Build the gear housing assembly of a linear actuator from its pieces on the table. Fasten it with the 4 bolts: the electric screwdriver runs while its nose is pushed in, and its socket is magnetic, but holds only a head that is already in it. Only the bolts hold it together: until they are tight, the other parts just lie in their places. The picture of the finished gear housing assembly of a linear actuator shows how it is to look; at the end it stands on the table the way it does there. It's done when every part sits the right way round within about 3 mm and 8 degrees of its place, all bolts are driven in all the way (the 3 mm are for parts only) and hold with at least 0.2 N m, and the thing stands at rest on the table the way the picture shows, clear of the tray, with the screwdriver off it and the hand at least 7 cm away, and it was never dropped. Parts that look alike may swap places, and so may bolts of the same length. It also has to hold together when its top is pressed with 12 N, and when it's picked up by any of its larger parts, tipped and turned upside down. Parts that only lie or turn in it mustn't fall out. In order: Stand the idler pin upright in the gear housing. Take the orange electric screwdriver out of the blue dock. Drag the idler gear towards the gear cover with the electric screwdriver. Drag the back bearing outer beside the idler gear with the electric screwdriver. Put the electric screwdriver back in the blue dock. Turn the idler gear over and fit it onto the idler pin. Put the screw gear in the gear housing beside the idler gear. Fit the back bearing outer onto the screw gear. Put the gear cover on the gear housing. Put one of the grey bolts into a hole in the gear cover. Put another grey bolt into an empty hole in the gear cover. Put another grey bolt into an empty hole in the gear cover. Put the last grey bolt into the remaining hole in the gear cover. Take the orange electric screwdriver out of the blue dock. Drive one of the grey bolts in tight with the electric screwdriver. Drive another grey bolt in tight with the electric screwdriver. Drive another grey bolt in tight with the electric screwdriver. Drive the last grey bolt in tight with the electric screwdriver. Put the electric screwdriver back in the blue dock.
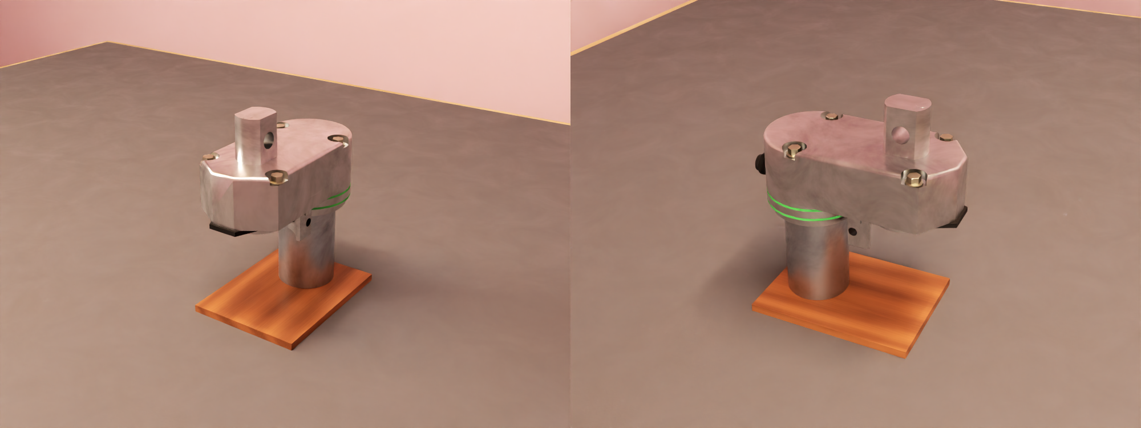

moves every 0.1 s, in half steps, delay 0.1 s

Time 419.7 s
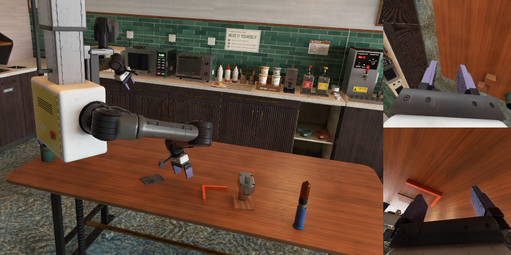C519 R503699630530595497440521577094e518617564 L416606730531582549455558432043e324594704

R403516543501492523500
R402514541502494521500
R406512540502494519500
R412510538501494517500
R425510534501496513500
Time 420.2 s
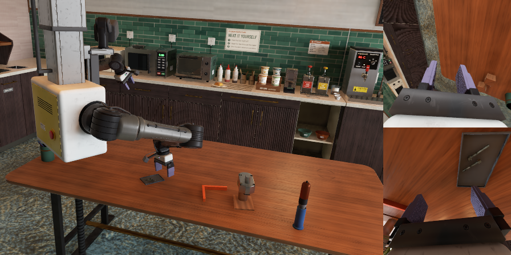C519 R477703641510599499433508573094e509625576 L416606730531582549455558432043e324594704

R439508526500496511500
R459506517501498508500
R476504510
R489502505501500502500
hold
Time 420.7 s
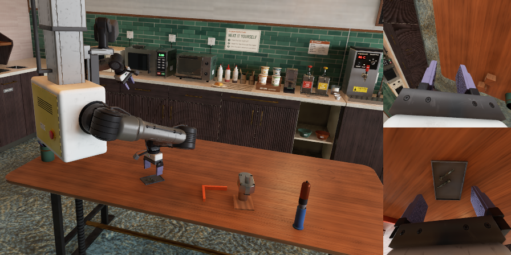C519 R463705648502600499430502572094e503629583 L416606730531582549455558432043e324594704

hold
hold
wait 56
R500500500500498500474
R502502495494492502500
R503506488489482505460
